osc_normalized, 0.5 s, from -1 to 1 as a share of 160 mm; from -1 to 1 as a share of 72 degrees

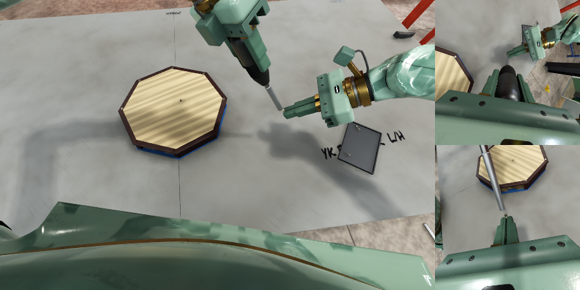R 458 -132 118, 0 74 -68, 100 0 0, 2. L 456 -19 256, -1 -57 -82, -61 -65 45, 36. Base. Camera 172 8 487, 43 6 -90, 14 -99 0

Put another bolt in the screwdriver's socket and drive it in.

[-0.017, 0.044, 0.033, -0.001, 0.007, 0.000, 1.00, 0.000, 0.000, 0.000, 0.000, 0.000, 0.000, 0.74, 0.000, 0.000, 0.000]
